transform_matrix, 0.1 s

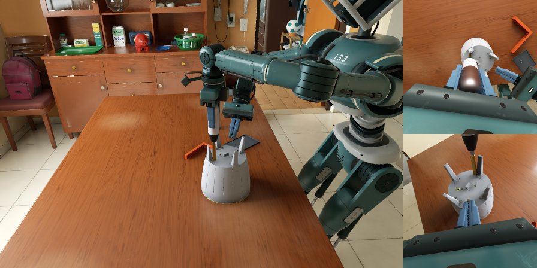R 462 47 184, 30 70 -64, 92 -39 0, 2. L 537 152 295, -1 0 -100, -38 -93 0, 36. Base. Camera 595 1004 716, -2 -88 -48, -100 3 -3
right matrix: 0.246 0.923 0.297 0.462 0.596 -0.386 0.704 0.047 0.764 0.003 -0.645 0.184; gripper: 0.002
left matrix: 0.926 -0.378 -0.009 0.537 -0.378 -0.926 -0.001 0.152 -0.008 0.004 -1.000 0.295; gripper: 0.036
base: 0.000 0.000 0.000

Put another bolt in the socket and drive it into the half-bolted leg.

right matrix: 0.247 0.920 0.304 0.469 0.594 -0.392 0.702 0.067 0.765 0.007 -0.644 0.173; gripper: 0.000
left matrix: 0.926 -0.378 -0.007 0.537 -0.378 -0.926 -0.001 0.152 -0.006 0.004 -1.000 0.295; gripper: 0.000
